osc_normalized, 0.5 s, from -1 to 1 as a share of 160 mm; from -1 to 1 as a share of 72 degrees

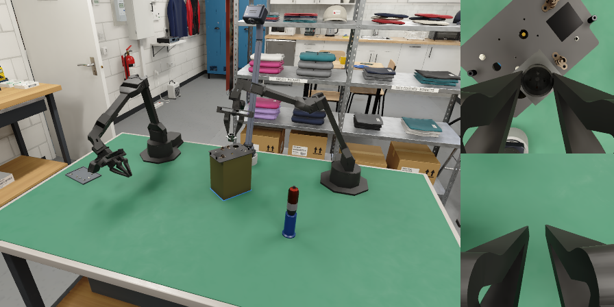R 461 -383 878, 9 74 -67, 96 10 25, 14. L 234 -15 1013, 31 -6 -95, 10 -99 9, 25. Camera 1341 318 1507, -85 -26 -45, -29 96 0

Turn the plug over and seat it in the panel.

[-0.057, -0.609, -0.263, -0.257, -0.076, 0.105, 0.57, -0.136, 0.068, -0.145, 0.102, -0.043, -0.031, 0.55]
